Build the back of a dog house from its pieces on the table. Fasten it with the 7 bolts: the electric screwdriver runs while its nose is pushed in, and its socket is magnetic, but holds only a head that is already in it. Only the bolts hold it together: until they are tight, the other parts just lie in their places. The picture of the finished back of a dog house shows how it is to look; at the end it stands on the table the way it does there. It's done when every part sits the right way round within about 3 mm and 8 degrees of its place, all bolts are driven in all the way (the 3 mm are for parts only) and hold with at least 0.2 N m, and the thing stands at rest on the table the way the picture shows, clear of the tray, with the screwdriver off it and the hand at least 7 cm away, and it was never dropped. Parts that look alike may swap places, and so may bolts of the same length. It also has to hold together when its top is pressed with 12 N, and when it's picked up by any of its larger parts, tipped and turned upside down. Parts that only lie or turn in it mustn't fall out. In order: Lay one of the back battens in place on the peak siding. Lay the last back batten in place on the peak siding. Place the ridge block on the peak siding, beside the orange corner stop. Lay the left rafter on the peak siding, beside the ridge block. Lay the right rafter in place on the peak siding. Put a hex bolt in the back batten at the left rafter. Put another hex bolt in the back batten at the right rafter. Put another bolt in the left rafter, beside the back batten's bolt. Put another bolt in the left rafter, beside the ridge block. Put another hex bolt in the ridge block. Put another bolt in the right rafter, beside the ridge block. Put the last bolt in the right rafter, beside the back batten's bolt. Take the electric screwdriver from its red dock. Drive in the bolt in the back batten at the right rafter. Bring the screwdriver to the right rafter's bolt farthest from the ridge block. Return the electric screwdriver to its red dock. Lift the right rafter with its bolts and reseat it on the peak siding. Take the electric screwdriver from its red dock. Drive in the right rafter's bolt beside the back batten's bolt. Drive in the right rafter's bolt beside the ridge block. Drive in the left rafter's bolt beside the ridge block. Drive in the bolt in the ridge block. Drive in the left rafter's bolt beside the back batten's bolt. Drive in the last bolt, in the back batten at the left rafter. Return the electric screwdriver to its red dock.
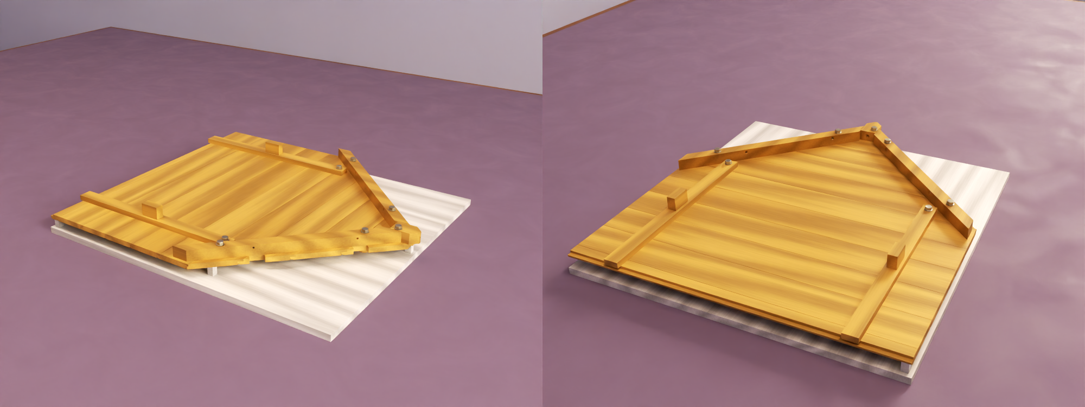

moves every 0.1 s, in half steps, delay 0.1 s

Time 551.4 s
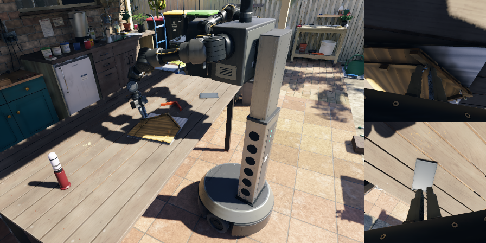C531 R532628667500600500464500593007e581537694 L429676567529593479555501583013e447576545

R502442498e498440502 L502442498e502442500
R502436500e498436502 L500436500e502436500
R500434500e498434502 L500434500e504434502
R500438500e496436504 L500436500e506436502
R500446500e494444506 L502444498e508444502
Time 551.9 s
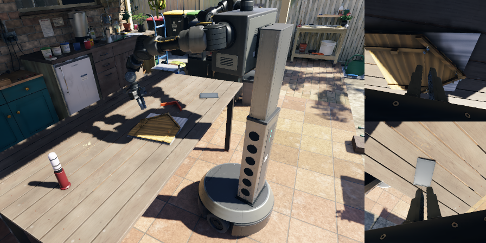C531 R532612667500600500464500593007e582522694 L429660567530593479555501583013e446561545

R500456500e494456508 L502456498e510456504
R500470500e494468508 L500470500e510470504
R500486500 L500486500e510486504
hold
hold
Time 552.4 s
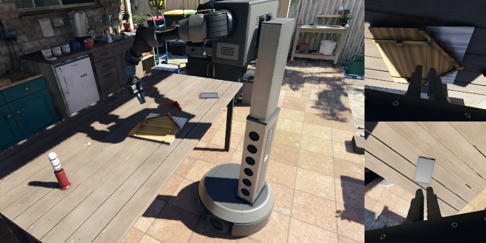C531 R532604667500600500463500593007e581511694 L429651567530593479555501583013e447551545

hold
hold
hold
hold
L500500500
hold
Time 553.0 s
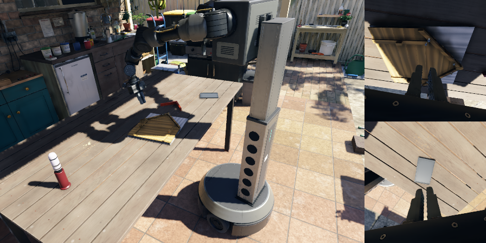C531 R532604667500600500463500593007e581511694 L429651567529593479555501583013e447551546

hold
hold
L502498498
L504492488502500504500
L506484474506500508500
L512470456510498512500
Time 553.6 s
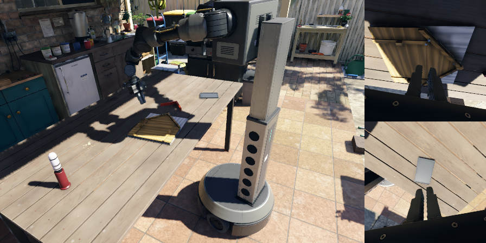C531 R532604667500600500464500593007e581511694 L430651566529594480555501583013e446550543

L517458442514500518500e455458356
L521450432516500522500
L525446430518500524500
L527448434516500522500
R502500502 L523450442514500520500
